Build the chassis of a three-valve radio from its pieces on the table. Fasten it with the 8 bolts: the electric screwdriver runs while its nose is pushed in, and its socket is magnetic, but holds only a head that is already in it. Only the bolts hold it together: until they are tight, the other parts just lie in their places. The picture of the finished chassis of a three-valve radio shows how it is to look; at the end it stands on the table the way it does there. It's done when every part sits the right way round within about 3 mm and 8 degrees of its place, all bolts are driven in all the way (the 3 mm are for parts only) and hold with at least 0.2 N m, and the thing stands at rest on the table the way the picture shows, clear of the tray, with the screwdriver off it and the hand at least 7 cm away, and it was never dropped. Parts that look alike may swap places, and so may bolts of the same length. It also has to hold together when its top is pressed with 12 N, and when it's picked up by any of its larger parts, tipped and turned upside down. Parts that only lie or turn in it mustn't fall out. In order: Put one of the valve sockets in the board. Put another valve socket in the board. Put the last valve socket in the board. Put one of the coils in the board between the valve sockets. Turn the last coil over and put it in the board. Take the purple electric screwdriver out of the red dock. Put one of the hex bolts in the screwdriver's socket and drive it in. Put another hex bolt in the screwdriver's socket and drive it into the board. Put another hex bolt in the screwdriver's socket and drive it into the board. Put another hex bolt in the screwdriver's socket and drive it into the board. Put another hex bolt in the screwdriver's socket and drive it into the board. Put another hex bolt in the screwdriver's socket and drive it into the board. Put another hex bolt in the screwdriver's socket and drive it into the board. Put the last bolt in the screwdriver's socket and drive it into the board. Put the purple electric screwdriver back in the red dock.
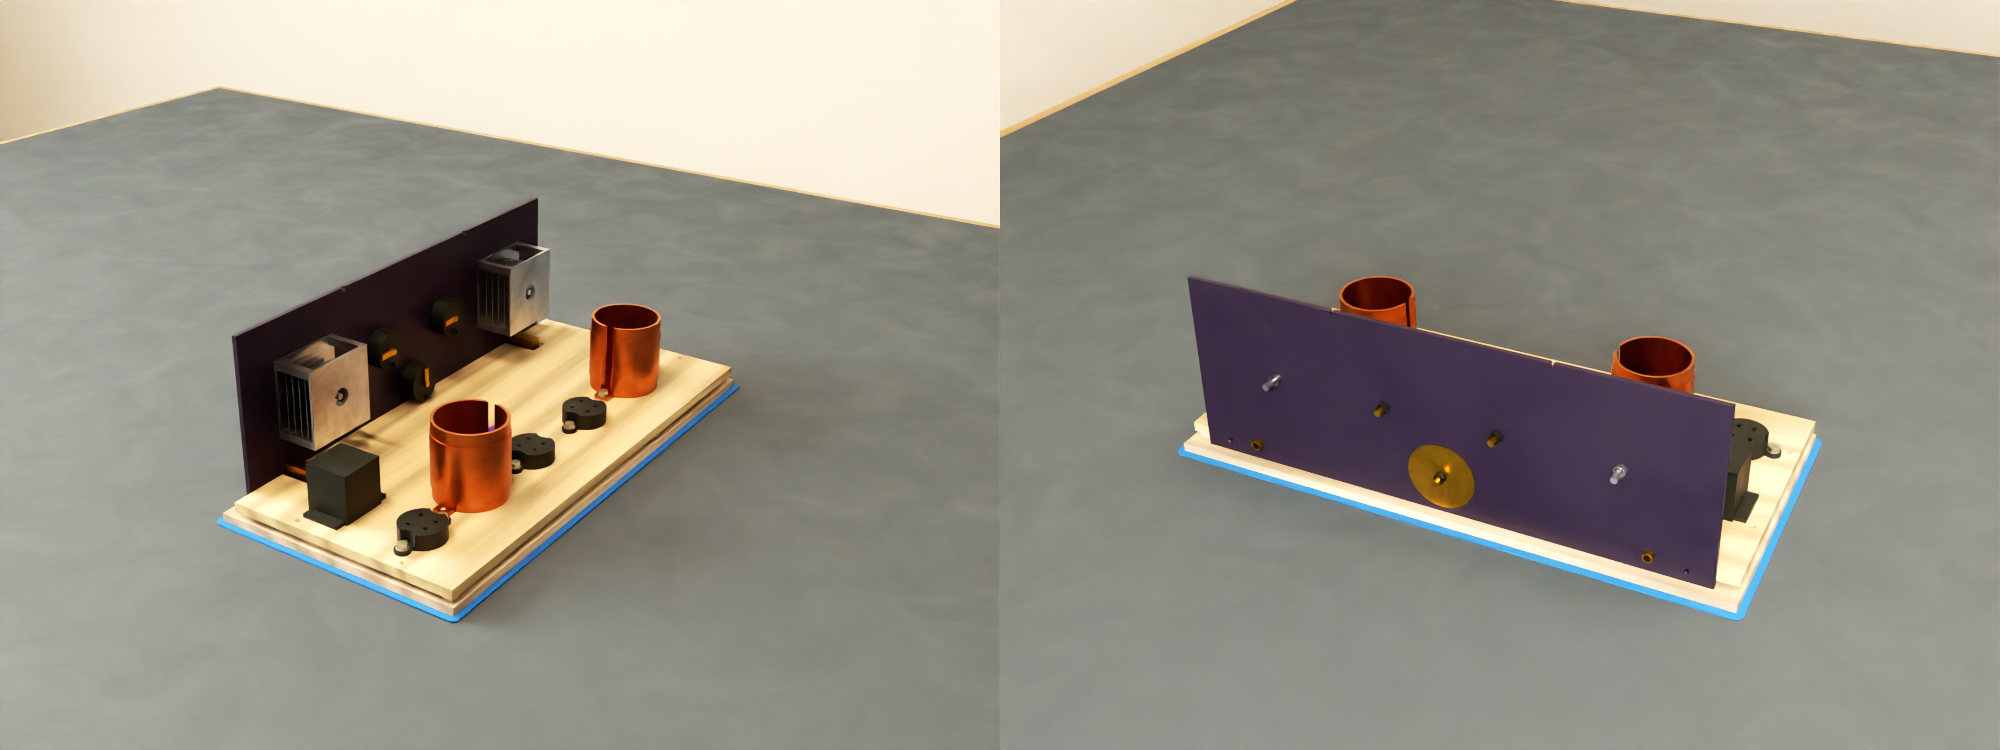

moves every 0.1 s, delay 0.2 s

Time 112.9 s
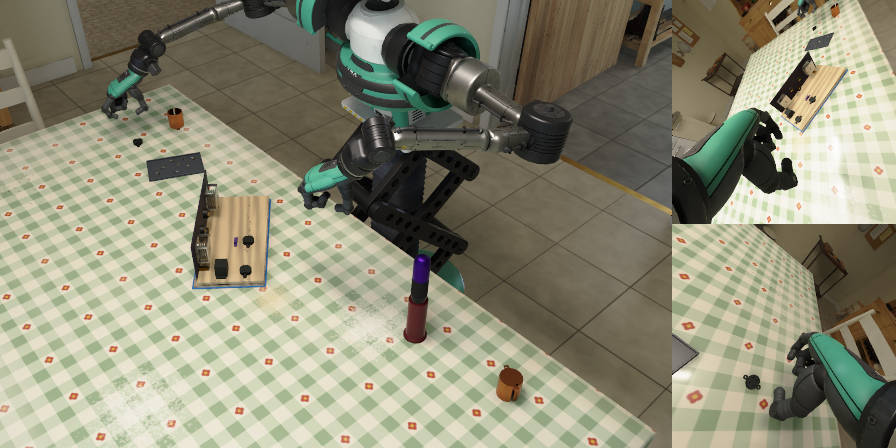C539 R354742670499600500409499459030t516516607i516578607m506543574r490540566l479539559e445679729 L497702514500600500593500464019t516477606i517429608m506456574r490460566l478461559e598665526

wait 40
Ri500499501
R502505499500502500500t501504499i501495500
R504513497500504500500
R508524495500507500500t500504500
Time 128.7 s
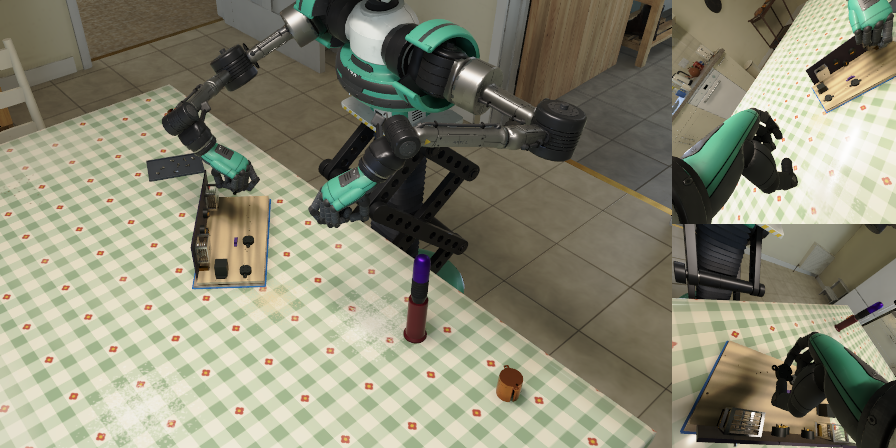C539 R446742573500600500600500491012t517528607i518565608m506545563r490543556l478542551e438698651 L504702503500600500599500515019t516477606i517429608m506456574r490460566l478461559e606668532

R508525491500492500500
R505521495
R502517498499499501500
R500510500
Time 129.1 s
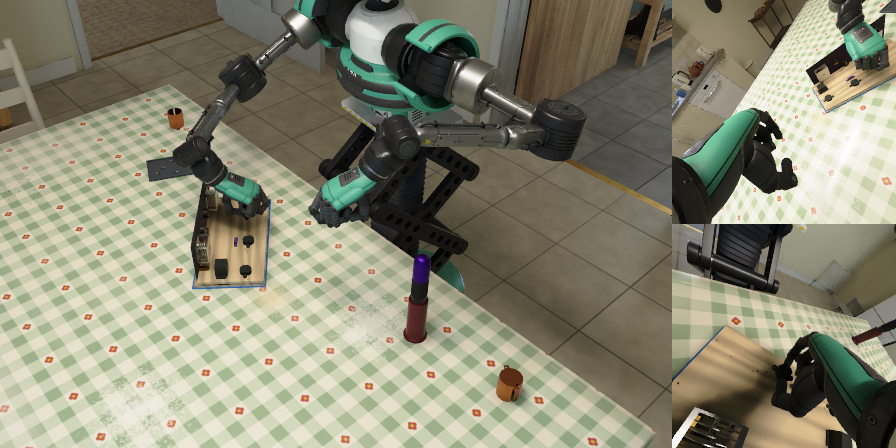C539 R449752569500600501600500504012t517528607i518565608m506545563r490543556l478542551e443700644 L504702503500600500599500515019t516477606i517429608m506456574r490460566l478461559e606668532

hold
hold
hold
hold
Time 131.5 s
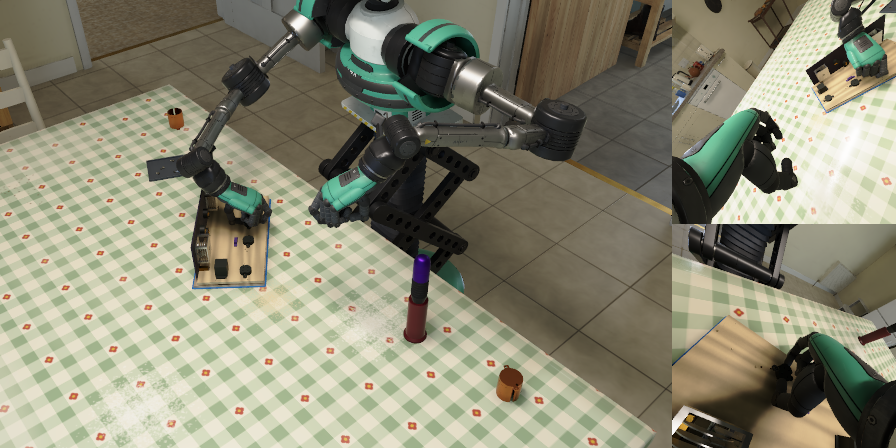C539 R449757568500600500600500505012t517528607i518565608m506545563r490543556l478542551e444700643 L504702503500600500599500515019t516477606i517429608m506456574r490460566l478461559e606668532

R500505501
R500504500
R500499500
Ri502491497
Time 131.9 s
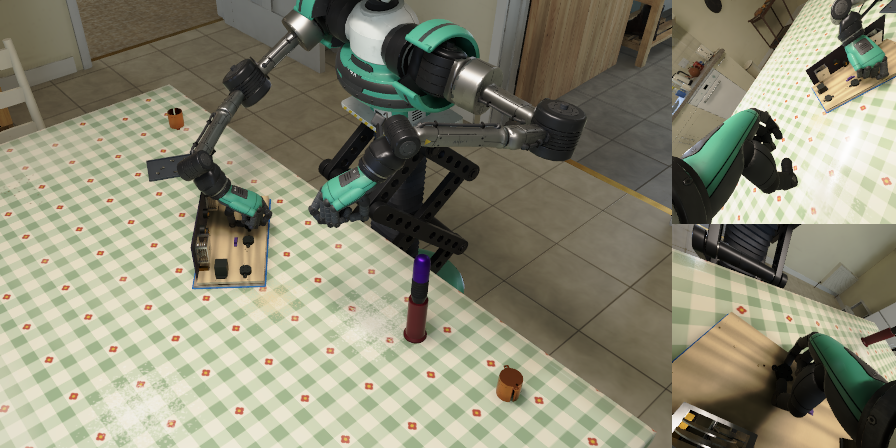C539 R449759569500600500600500506011t517528606i518564608m506545563r490543556l478542551e445701643 L504702504500600500599500515019t516477606i517429608m506456574r490460566l478461559e606668532

Ll501500501
Rt500506498
Ri501492496
hold
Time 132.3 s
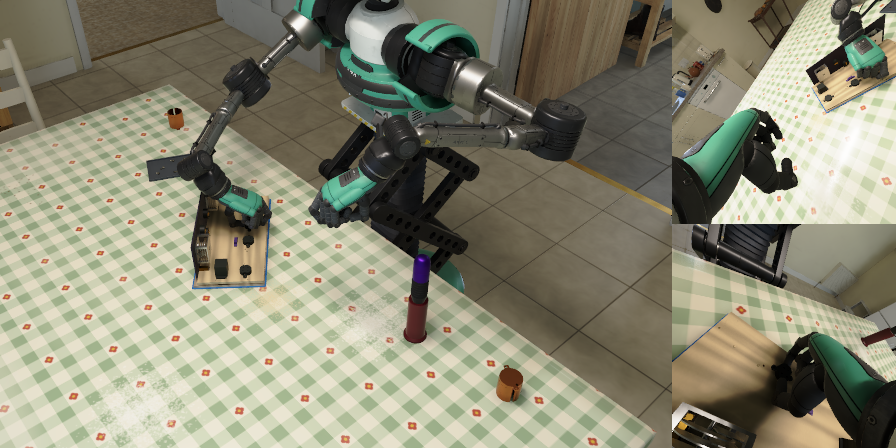C539 R449758569500600500600500506010t517529607i518563608m506545563r490543556l478542551e445701643 L504702503500600500599500515019t516477606i517429608m506456574r490460566l479461560e606668532

hold
hold
hold
hold
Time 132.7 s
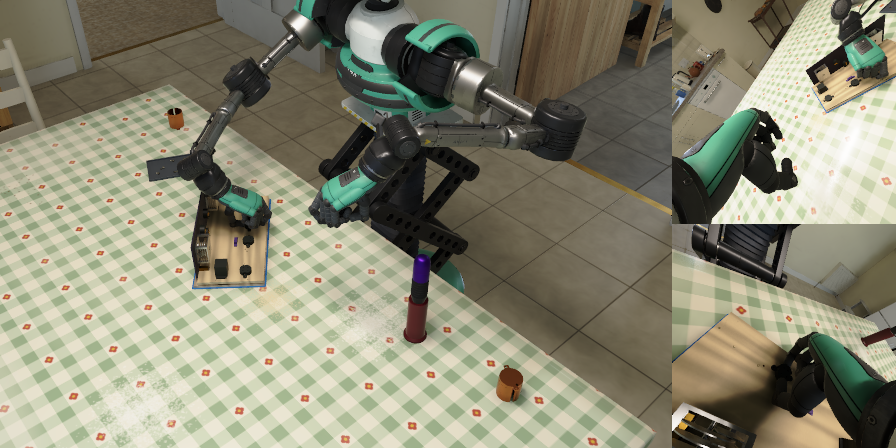C539 R449758569500600500600500506010t517529607i518563608m506545563r490543556l478542551e445701643 L504702503500600500599500515019t516477606i517429608m506456574r490460566l479461560e606668532

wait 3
Rt500505498i501493497
Rt500502499i501497499
Rt500499500i500501500
hold
Rt500497500i500502500
Rt500497500i500503500
Rt499494500i499507500m500499504r500499502l500499501
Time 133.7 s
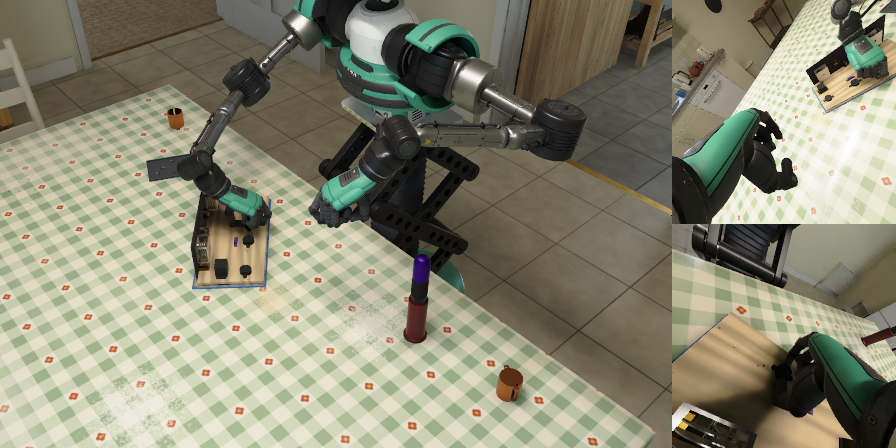C539 R449758569500600500600500506012t517528607i518564608m506545563r490543556l478542551e445701643 L504702503500600500599500515019t516477606i517429608m506456574r490460566l479461560e606668532

Rt500497500m500500506r500498506l500499503
Rm500500506r500499504l500499503
R500500500m500500506r500499506l501498506
Rt500500499m500499505r500499505l501498506
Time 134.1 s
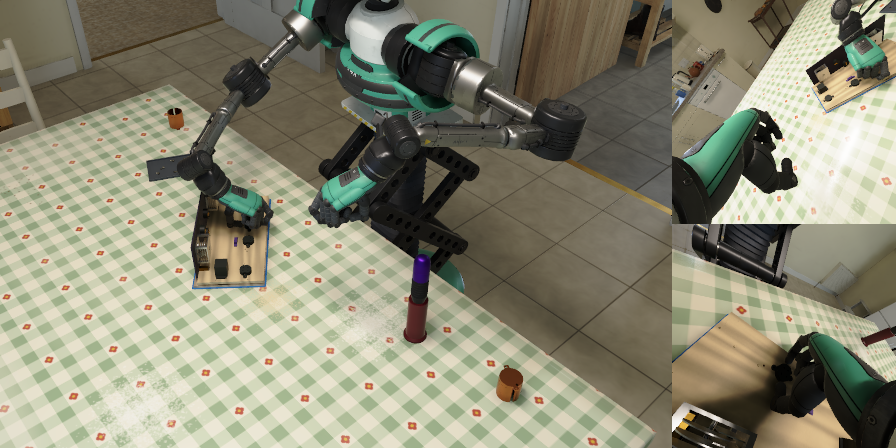C539 R449758569500600500600500506019t517523607i517571608m506544568r490541560l478541553e445701643 L504702503500600500599500515019t516477606i517429608m506456574r490460566l479461560e606668532

Rm500499504
Rl500500502
Rm500500501r500500501
hold
hold
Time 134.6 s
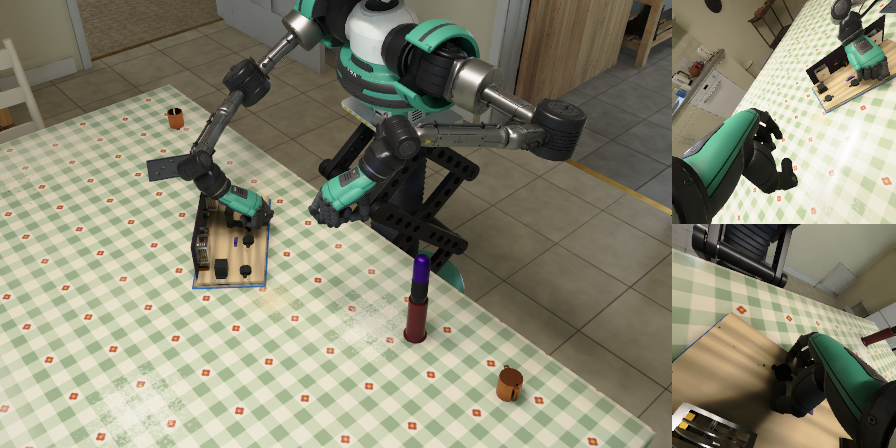C539 R449758569500600500600500506019t517523606i517571608m506543574r490540566l479539559e445701643 L504702503500600500599500515019t516477606i517429608m506456574r490460566l479461560e606668532

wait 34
R500497500
R500487501
R499475503500501500500t499496500i499504499
R494464510500503500500t498490503i498509502e485491515
R490457517500505500500t498486511i498514511e478485524
R486455525500507500500t499486516i499512516
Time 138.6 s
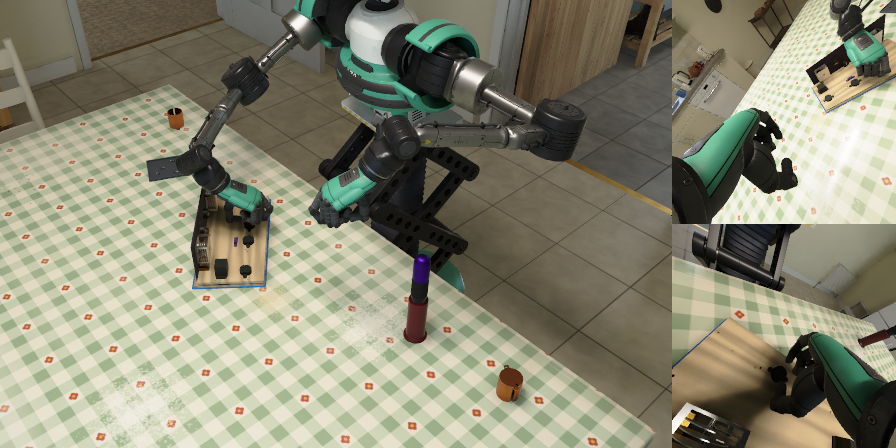C539 R449751569500600500600500505022t516521606i516573608m506543574r490540566l479539559e441699646 L504702503500600500599500515019t516477606i517429608m506456574r490460566l479461560e606668532

R483458530501508499500t500490513
R479463536501510499500i500504505
R477471540501511499500i500502501
R475484545500512499500e489496549
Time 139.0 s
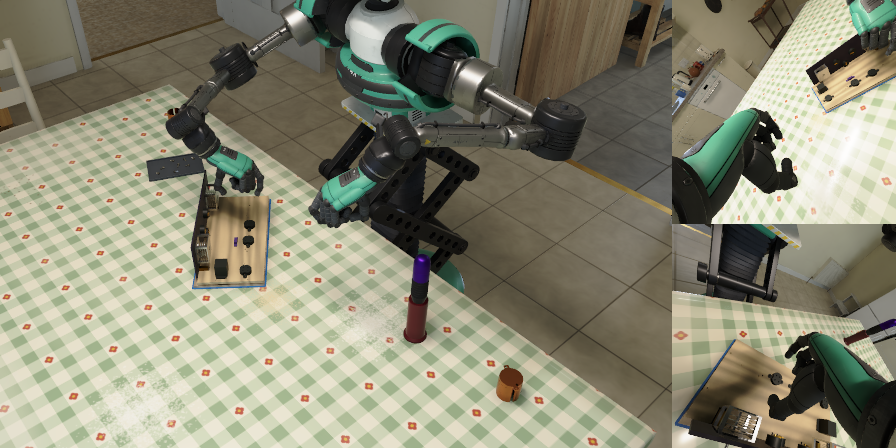C539 R442733580499600500600501494045t515505622i515588624m506543574r490540566l479539559e433694660 L504702504500600500599500515019t516477606i517429608m506456574r490460566l479461560e606668532

R473493547500513500500
R472498548501514500500
R473500548501514499500
R472500548500514499500
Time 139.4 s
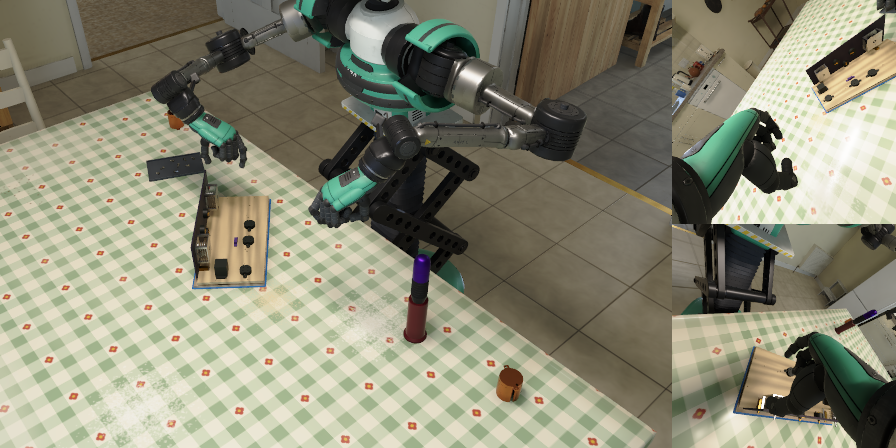C539 R431727599499600499597501476047t515505623i515589624m506543574r490540566l479539559e429693682 L504702504500600500599500515019t516477606i517429608m506456574r490460566l479461560e606668532

R472500548500514500500
R472500548501513500500e508488544
R472500548501513500500
R472500548501514500500
